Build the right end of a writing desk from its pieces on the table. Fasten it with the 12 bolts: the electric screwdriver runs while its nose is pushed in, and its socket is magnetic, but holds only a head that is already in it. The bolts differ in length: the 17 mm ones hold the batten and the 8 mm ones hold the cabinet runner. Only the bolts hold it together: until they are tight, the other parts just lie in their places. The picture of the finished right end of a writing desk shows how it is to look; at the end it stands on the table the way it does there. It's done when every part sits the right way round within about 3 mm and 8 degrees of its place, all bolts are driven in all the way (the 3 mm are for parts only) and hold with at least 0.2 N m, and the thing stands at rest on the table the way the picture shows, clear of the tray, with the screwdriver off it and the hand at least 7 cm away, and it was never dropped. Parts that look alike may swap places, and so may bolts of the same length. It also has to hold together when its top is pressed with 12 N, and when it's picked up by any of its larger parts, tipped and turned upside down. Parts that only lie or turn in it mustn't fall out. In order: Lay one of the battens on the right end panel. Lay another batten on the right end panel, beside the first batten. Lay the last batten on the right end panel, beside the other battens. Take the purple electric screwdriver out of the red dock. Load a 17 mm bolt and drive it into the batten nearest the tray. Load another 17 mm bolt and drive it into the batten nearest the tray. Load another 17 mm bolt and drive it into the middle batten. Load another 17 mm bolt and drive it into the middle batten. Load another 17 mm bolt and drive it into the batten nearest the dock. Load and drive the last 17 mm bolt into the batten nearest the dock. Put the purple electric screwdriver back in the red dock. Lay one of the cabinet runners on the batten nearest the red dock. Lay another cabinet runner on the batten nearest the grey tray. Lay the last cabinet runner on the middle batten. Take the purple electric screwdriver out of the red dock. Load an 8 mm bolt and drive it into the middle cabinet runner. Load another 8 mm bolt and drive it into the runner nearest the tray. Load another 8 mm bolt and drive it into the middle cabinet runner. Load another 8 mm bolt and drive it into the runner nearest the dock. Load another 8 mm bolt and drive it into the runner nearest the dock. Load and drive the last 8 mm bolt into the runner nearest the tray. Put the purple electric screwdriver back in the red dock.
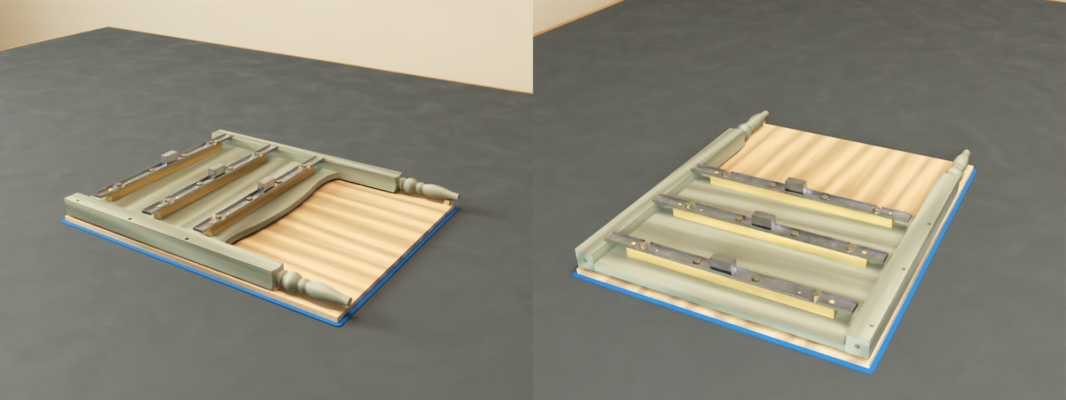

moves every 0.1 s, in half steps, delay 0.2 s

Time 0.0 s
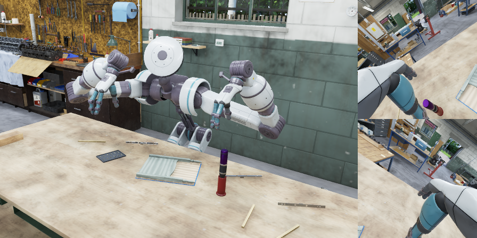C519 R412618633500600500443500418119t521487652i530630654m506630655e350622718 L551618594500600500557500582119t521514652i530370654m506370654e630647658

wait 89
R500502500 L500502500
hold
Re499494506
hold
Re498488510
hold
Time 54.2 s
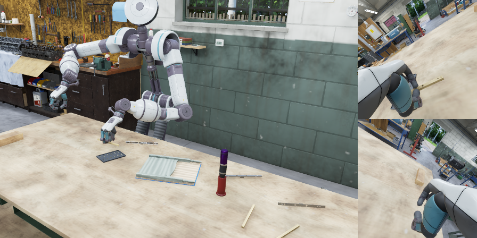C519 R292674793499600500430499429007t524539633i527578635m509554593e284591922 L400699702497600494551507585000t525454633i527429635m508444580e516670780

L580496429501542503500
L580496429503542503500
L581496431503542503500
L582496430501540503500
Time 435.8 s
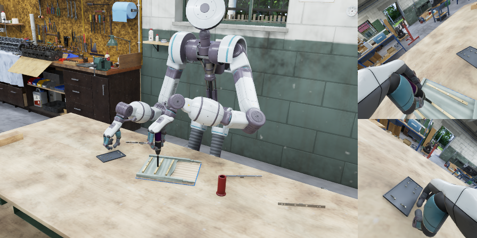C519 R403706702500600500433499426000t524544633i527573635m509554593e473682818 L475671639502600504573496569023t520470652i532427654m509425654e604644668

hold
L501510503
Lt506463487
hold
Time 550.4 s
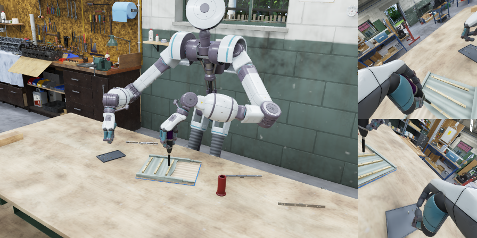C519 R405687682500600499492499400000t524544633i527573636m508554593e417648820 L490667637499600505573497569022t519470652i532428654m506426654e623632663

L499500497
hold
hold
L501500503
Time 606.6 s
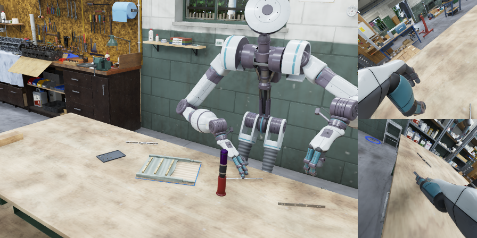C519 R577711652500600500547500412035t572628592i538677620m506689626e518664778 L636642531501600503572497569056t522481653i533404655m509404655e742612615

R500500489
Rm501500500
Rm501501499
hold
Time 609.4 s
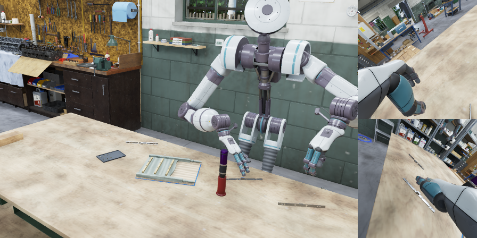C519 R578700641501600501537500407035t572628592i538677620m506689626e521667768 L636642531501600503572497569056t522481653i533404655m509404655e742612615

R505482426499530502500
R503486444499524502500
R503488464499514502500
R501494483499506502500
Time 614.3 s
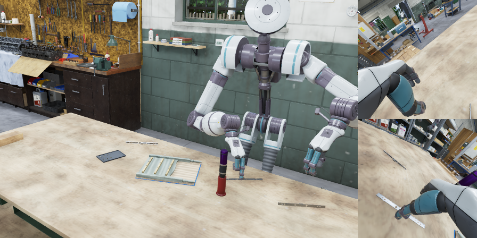C519 R579695621500600501510501401073t542501655i522633651m508556599e535674748 L636642531501600503572497569056t522481653i533404655m509404655e742612615

Rt492496498
Rt494502501i500498501
R502500501500502500500t496508502i500495502
R502502501t498510502i500492502
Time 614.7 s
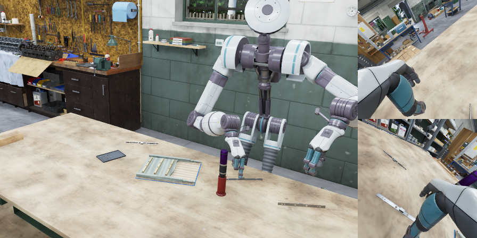C519 R579695621500600501510501401086t524486652i521630653m508554594e535674748 L636642531501600503572497569056t522481653i533404655m509404655e742612615

R504502500498502499500t499511501i500490501
R504504500497504501500t500509500i500490500
R506504501497504501500i500490500
R508504501498504499500i500490500
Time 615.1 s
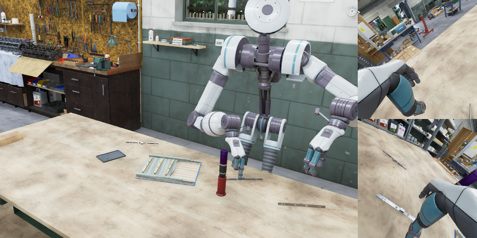C519 R580695621500600500509500400069t521497654i521619655m508554593e536675749 L636642531501600503572497569056t522481653i533404655m509404655e742612615

R508504501498504499500t500501498i500490500
R505506502497506501500t500505499i500489493
R508506501t499508500i501489488
R508506501498504499500t500509498i503490483
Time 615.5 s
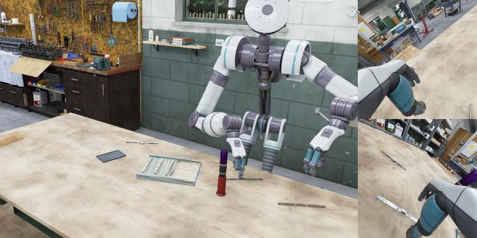C519 R581696622500600499506499400057t522503653i522606655m508554593e539676750 L636642531501600503572497569056t522481653i533404655m509404655e742612615

R508504501498506499500t501510493i503491487
R508506501497506501500t502511485i502491492
R509504500497504501500t502511482i501490497
R508504501498504499500t501509486i501491499
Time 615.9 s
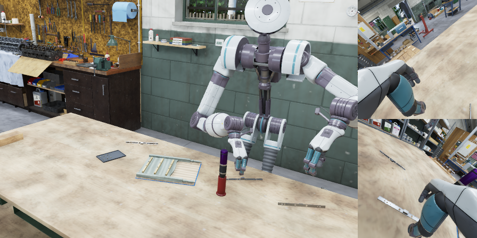C519 R583697622500600497501497400038t522515650i525592637m508554593e542677752 L636642531501600503572497569056t522481653i533404655m509404655e742612615

R508506501498504499500t501509493i501495500
R508506501498504499500t500509498i500495500
R508506501497506501500t500508499i500496500
R508506501497506501500t500506500
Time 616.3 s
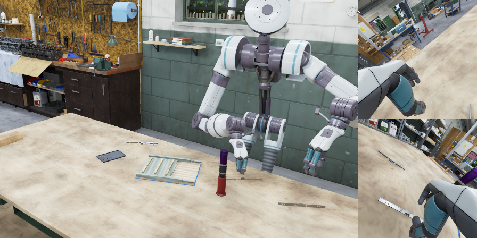C519 R585699622501600496499496400021t524527634i526582635m508554593e544678753 L636642531501600503572497569056t522481653i533404655m509404655e742612615

R508506501498504499500t500507500i500498500
R508506501498504499500t500502500
R508512501497504501500t500502500
R508520501t500502500
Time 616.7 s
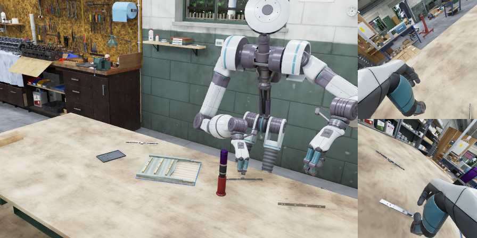C519 R586699622500600494495494400012t524535633i526579635m508554593e546679754 L636642531501600503572497569056t522481653i533404655m509404655e742612615

R506524501500502500500t500500499i500497499m500500499
R505526502500502500500t500501499m500499496
R505522502
R504516502m500500496
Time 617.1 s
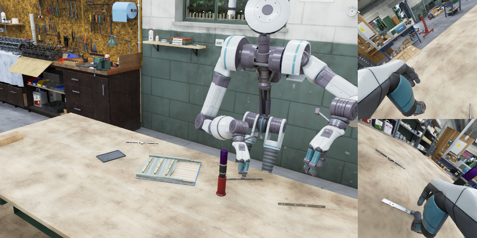C519 R588703622500600493493493400009t524537633i526578635m508554593e549680756 L636642531501600503572497569056t522481653i533404655m509404655e742612615

Rt500501501i500502501m500501503
Rm500500503
Rm500500503
Rm500501501
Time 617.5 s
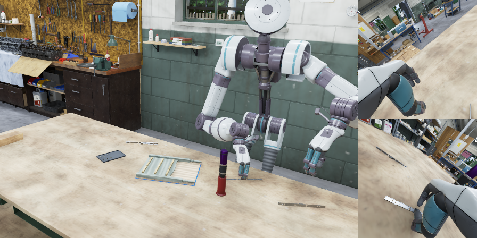C519 R588707623500600493493493400007t524538633i526577635m508554591e550680757 L636642531501600503572497569056t522481653i533404655m509404655e742612615

Rm500501501
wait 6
R500504500
R499508497
R498512499498502499500
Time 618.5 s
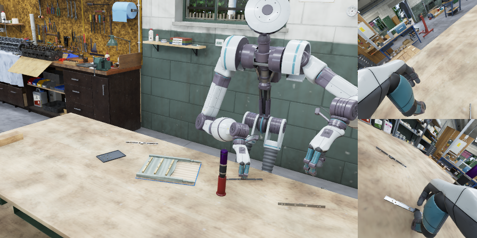C519 R588707623500600493493493400008t524538633i527578636m508554593e550680757 L636642531501600503572497569056t522481653i533404655m509404655e742612615

R498510499
R500510500
R500510500
R500512500
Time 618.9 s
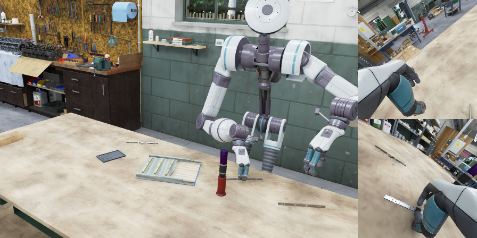C519 R588709622500600492492492401008t524538633i527578636m508554593e551681758 L636642531501600503572497569056t522481653i533404655m509404655e742612615

R500512500
R500500500
hold
hold
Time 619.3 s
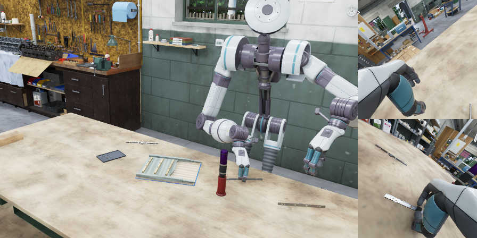C519 R588710623500600492492493401007t524539633i527578636m508554593e551681758 L636641531501600503572497569056t522481653i533404655m509404655e742612615

hold
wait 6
R500498500
R501496503
hold
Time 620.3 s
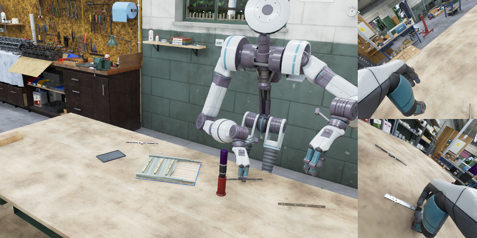C519 R588710623500600492492493401008t524538633i527578636m508554593e551681758 L636642531501600503572497569056t522481653i533404655m509404655e742612615

R499498502
Ri500499500
Rt500504500i500496500
Rt500505500i500495500
Ri500495500
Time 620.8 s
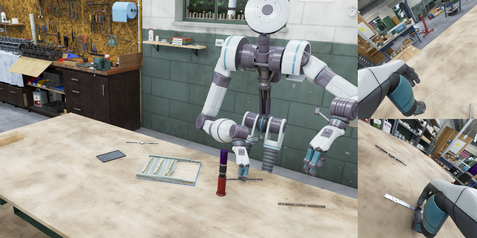C519 R588709623500600492492492401007t524539633i527577636m508554593e551681759 L636642531501600503572497569056t522481653i533404655m509404655e742612615

Rt500503500i501495500
Rt500503500i501495500
Rt500503500i501495500
Rt500504500i500495500
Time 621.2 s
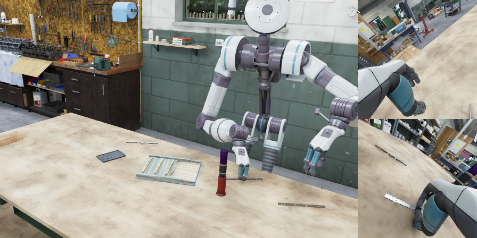C519 R588709623500600492492492401000t524544633i527571636m508554593e551681759 L636642531501600503572497569056t522481653i533404655m509404655e742612615

Rt500501499i500498499
Rt501504497i501495496m500500497
Rt502507495i502492494m500499496
hold
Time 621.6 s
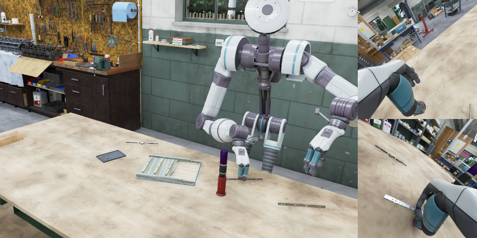C519 R588709623500600492492492401000t524545633i527569636m508555593e551681759 L636642531501600503572497569056t522481653i533404655m509404655e742612615

Rt501508496i501492496m500500496
Rm500500496
Rm500500496
Rm500500496
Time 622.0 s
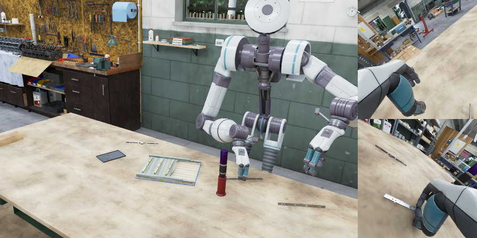C519 R588709623500600492492492401000t524545633i527568635m508554587e551681759 L636642531501600503572497569056t522481653i533404655m509404655e742612615

Rm500500496
Rm500500496
Rm500500496
R500498500m500501497
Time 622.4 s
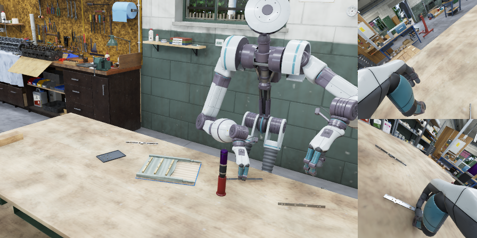C519 R588709623500600492492492401000t524545633i527568635m508554582e551681759 L636642531501600503572497569056t522481653i533404655m509404655e742612615

R497488501
R492476503500498500500m500502499
R480462504500494500500
R465454509500490500500
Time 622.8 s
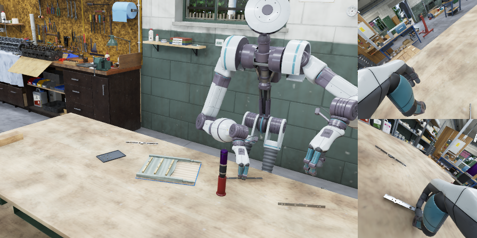C519 R588708623500600492492492401000t524545633i527568635m508555579e550681759 L636642531501600503572497569056t522481653i533404655m509404655e742612615

R444456512500482500500
R425466516501474498500
R408478518501464498500
R401488521501460498500
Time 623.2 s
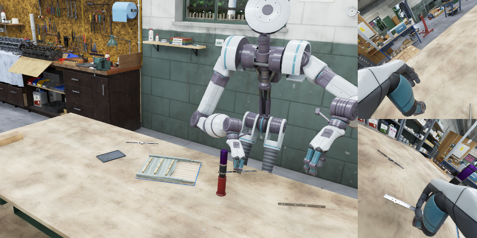C519 R577698626501600492505492400000t524545633i527568635m508556579e536675760 L636642531500600503572497569056t522481653i533404655m509404655e742612615

R396492521501458498500
R398494522499456497500
R395494523500456496500
R395494523500458496500
